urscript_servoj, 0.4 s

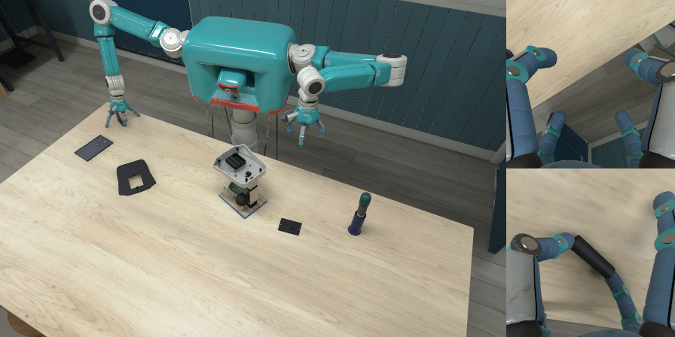R joints 52 114 -120 120 -133 18 -11, 158 -587 16, 14 -9 -99, -54 -84 0, 47, tips 0 -29 123, 75 0 122, 0 31 123, -89 0 114. L joints 74 92 -53 131 -71 93 -32, 326 334 298, -1 0 -100, 0 -100 0, 83, tips 0 48 123, 49 0 123, 0 -48 123, -49 0 123. Torso joints 444. Base. Camera 1209 426 1079, -64 -20 -74, -29 96 -1
servoj([0.9136, 1.9852, -2.0968, 2.0932, -2.3283, 0.3184, -0.1835]) # right
rq_move(160) # right
set_thumb([0.000, -0.029, 0.123]) # right
set_index([0.075, 0.000, 0.122]) # right
set_middle([0.000, 0.031, 0.123]) # right
set_ring([-0.089, 0.000, 0.114]) # right
servoj([1.2835, 1.5974, -0.9301, 2.2816, -1.2413, 1.6313, -0.5507]) # left
rq_move(87) # left
set_thumb([0.000, 0.048, 0.123]) # left
set_index([0.049, 0.000, 0.123]) # left
set_middle([0.000, -0.048, 0.123]) # left
set_ring([-0.049, 0.000, 0.123]) # left
set_torso([0.444])
set_base([0.000, 0.000, 0.0000])

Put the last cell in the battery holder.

servoj([0.9107, 2.0275, -2.0646, 2.1162, -2.2533, 0.3343, -0.2678]) # right
rq_move(189) # right
set_thumb([0.000, -0.022, 0.120]) # right
set_middle([0.000, 0.020, 0.120]) # right
set_ring([-0.083, 0.000, 0.118]) # right
servoj([1.2828, 1.5992, -0.9298, 2.2821, -1.2410, 1.6305, -0.5522]) # left
rq_move(86) # left
set_thumb([0.000, 0.049, 0.123]) # left
set_index([0.048, 0.000, 0.123]) # left
set_middle([0.000, -0.049, 0.123]) # left
set_base([0.000, 0.000, 0.0003])
